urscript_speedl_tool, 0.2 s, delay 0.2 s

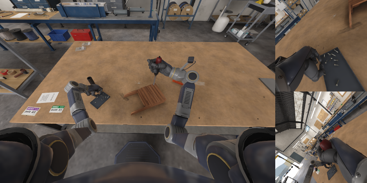R 47 325 394, -97 -4 -23, -23 -6 97, 0, tips 35 65 102, 20 38 68, 5 37 68, -9 32 65, -21 30 62. L -336 679 442, 9 99 -6, -51 0 -86, 0, tips 18 -35 106, 19 -58 108, 6 -43 74, -10 -40 66, -22 -39 60. Base. Head 0 55. Camera 699, 0 82 57, 100 0 0

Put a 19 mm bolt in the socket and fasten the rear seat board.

speedl(in_tool([0.000, 0.000, 0.000, 0.00, 0.00, 0.00]), a=5) # right
rq_move(255) # right
set_thumb([0.000, 0.000, 0.000]) # right
set_index([0.000, 0.000, 0.000]) # right
set_middle([0.000, 0.000, 0.000]) # right
set_ring([0.000, 0.000, 0.000]) # right
set_little([0.000, 0.000, 0.000]) # right
speedl(in_tool([0.044, -0.001, 0.023, 0.00, 0.00, -0.02]), a=5) # left
rq_move(254) # left
set_thumb([0.000, 0.000, 0.000]) # left
set_index([0.000, 0.000, 0.000]) # left
set_middle([0.000, 0.000, 0.000]) # left
set_ring([0.000, 0.000, 0.000]) # left
set_little([0.000, 0.000, 0.000]) # left
set_base([0.000, 0.000, 0.00])
set_head([0.00, 0.00])
